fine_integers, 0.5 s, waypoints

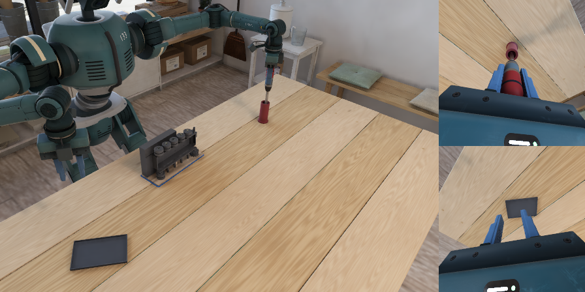R 398 -328 229, 0 0 -100, 50 86 0, 36. L 405 545 204, 0 -1 -100, -54 84 -1, 31. Base. Camera 1121 -616 850, -51 62 -60, 75 66 4
39837,-32820,22895,8162,30328,-30,3610,40526,54485,20372,-8897,30112,-91,3109,0,0,0

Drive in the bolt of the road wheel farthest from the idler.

39746,-32792,22836,8181,30395,49,3610,40058,49497,30081,-7561,30540,-167,0,-2,53,2
